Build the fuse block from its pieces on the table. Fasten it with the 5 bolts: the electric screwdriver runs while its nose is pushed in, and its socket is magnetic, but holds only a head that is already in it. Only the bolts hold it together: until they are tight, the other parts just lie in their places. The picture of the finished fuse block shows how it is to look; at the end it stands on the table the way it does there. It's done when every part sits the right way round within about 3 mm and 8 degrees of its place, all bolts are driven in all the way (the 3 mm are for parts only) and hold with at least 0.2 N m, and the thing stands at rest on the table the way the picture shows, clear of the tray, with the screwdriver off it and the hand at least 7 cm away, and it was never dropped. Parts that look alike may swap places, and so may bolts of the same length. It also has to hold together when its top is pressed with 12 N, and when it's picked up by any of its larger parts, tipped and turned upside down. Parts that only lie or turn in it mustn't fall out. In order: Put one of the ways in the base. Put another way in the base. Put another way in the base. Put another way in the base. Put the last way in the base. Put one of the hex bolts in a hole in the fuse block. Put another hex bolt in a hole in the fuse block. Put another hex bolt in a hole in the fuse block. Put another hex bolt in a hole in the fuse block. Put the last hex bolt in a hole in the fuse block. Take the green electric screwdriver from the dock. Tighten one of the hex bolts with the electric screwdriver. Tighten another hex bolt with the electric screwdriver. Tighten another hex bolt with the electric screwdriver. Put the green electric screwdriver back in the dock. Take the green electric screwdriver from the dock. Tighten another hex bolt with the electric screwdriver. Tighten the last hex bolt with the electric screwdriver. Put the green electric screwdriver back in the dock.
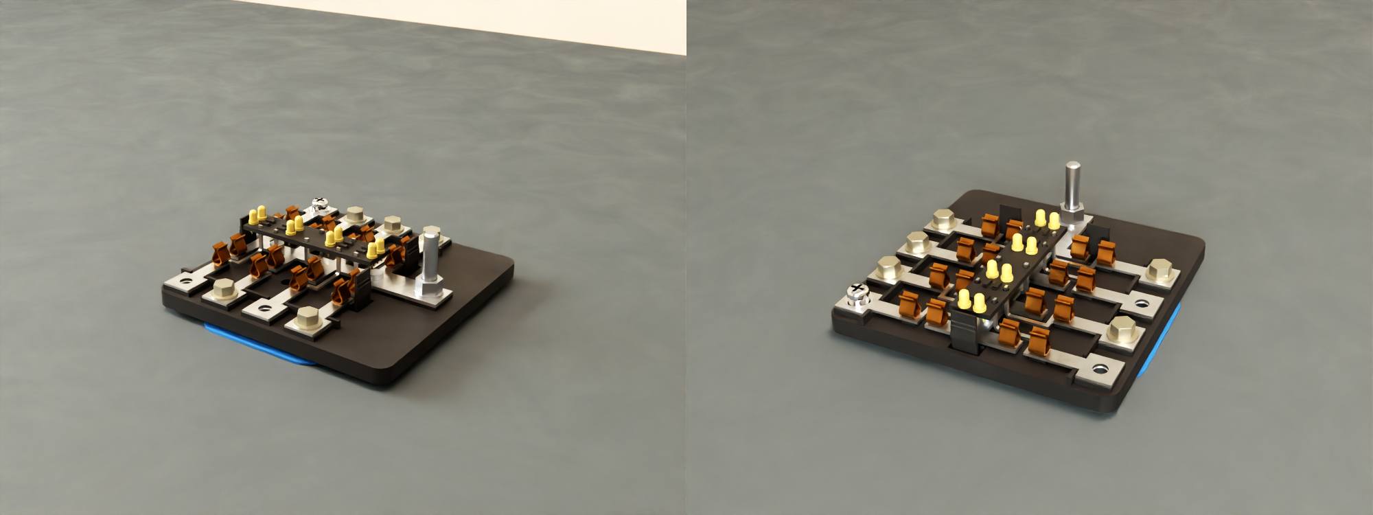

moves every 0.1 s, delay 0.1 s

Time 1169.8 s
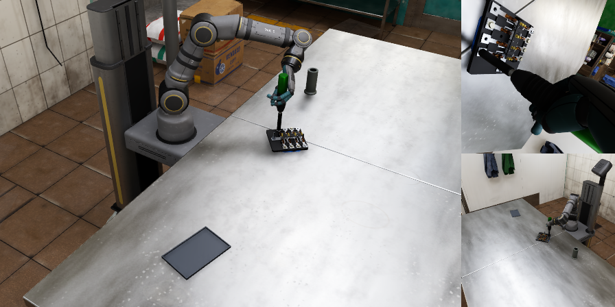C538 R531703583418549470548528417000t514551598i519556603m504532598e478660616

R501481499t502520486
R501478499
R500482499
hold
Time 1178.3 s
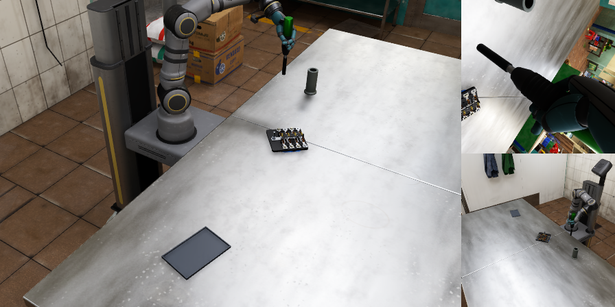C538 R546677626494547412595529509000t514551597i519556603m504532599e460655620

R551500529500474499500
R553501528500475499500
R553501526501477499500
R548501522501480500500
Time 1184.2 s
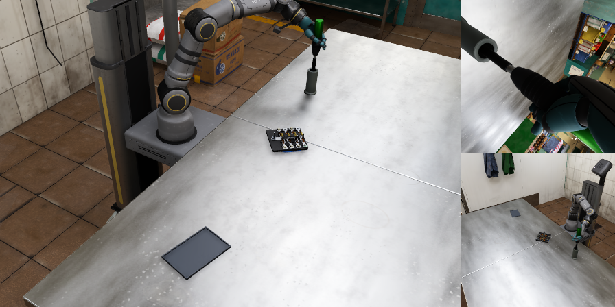C538 R579687645540546420578528555000t514551598i519556603m504532599e475660624

R500531499
R499525499
R499518499
R499511499
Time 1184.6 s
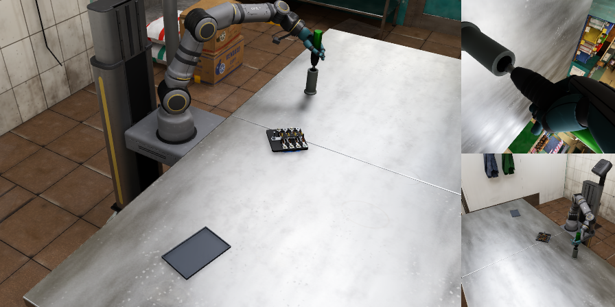C538 R579697645540546420578528555000t514551598i519556603m504532599e475660624

hold
R500501499
Rt497516490
hold
Ri498490497
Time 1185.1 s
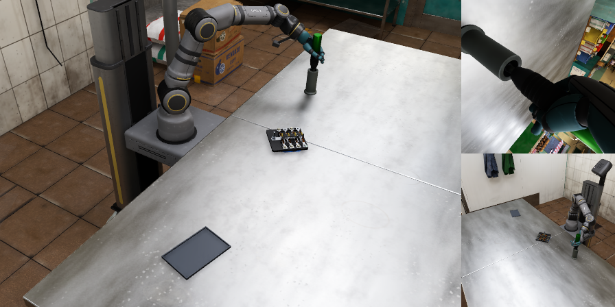C538 R579700645540546420578528555000t514551598i519556603m504532599e475660624

Rt498516489
R500501499
R500503499i499491498
R500505499
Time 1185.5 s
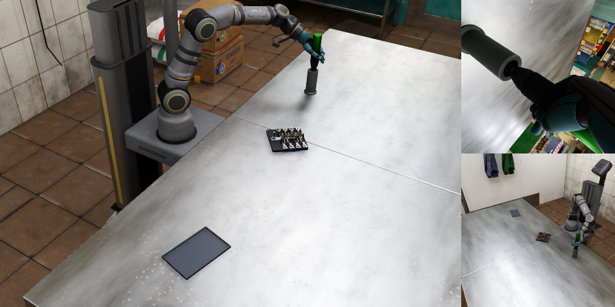C538 R579700645540546420578528555000t514551598i518556603m504532599e475660624

R499506500
R499506500t497516489i500490497
R499507500
R500507499
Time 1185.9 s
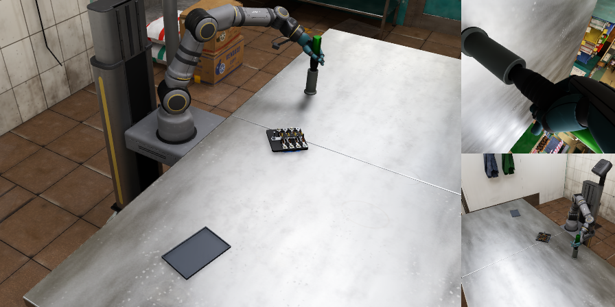C538 R579702645540546420578528555000t514551598i518556603m504532599e475660624

R500506499
R499504499
hold
hold
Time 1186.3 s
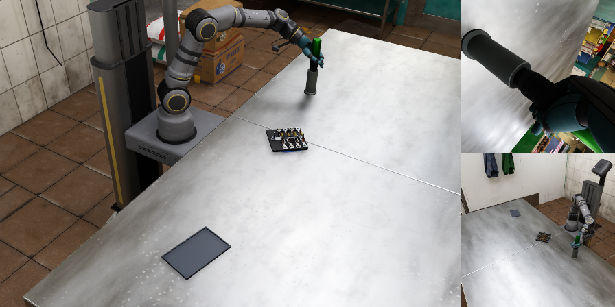C538 R579704645540546421578528555000t514551598i519555603m504532599e475660624

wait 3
R500500499t498511493i499494498m500497498
Rt499503498i500498499m500499499
Rt500499500i500501500m500501500
Rt500499500i500501500m500502500
Rt499498500i500502500m500503501
Rt499498500i500502500m500503501
Rt498488503i500507501m501512503
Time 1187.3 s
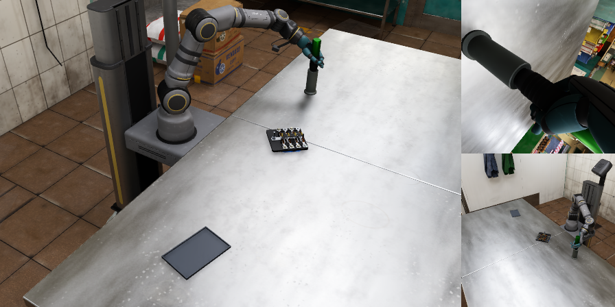C538 R579704645540546421578528555000t515549598i519559603m504533598e475660624

Rt497471506i500516502m501526506
Rt497458505i501521502m501532506
Rt498465504i501521501m501528505
Rt500475501i501515499m500523501
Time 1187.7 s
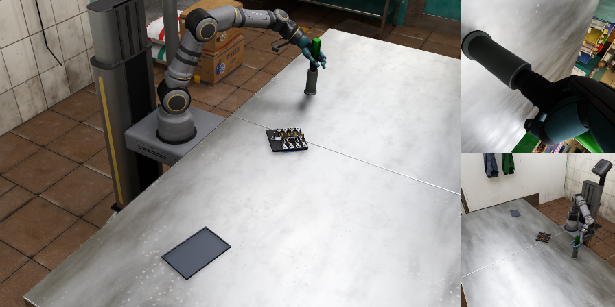C538 R579704645540546421578528555036t513519604i519577606m505560604e475660624

Rt500482500m500520500
Rt500486500i500503499m500516500
hold
Ri500504499
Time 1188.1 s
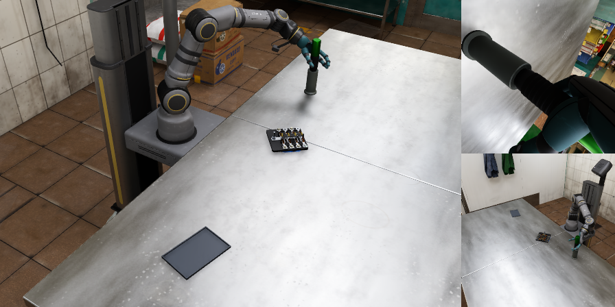C538 R579704645540546421578528555076t512495605i520586605m505583605e475660624

hold
hold
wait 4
Ri500499501
Ri500497501
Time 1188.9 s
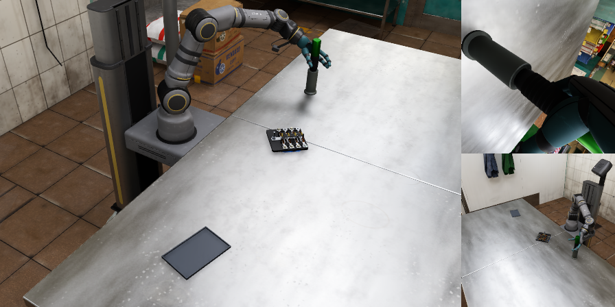C538 R579704645540546421578528555080t512493604i520589604m505585605e475660624

Ri500496501
hold
hold
Ri500503499
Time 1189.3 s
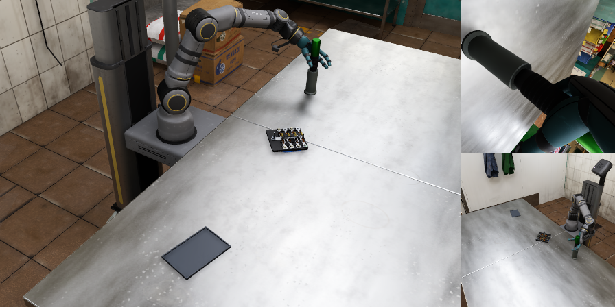C538 R579704645540546421578528555078t512493604i520583606m505585605e475660624

hold
Ri501505498
hold
Ri500503499
R499499501i500502499
R495499508
R490499518
